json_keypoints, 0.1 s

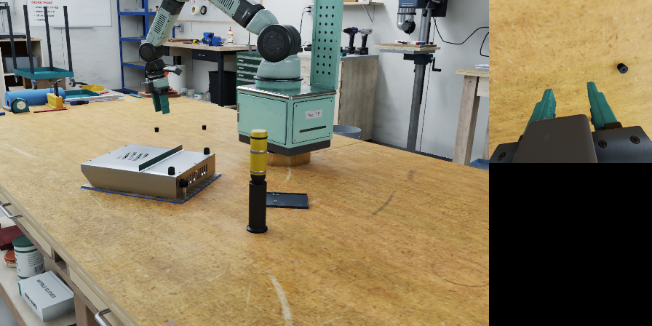R 176 -489 875, -14 1 -99, -3 -100 -1, 48. Camera 1094 1133 1217, -61 -74 -29, -77 63 1
{"arm": {"points": [193.4, -490.5, 993.7, 177.1, -455.1, 875.2, 174.9, -523.5, 874.8]}}

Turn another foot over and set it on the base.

{"arm": {"points": [171.7, -539.9, 983.7, 168.3, -504.6, 864.1, 156.5, -572.0, 864.1]}}
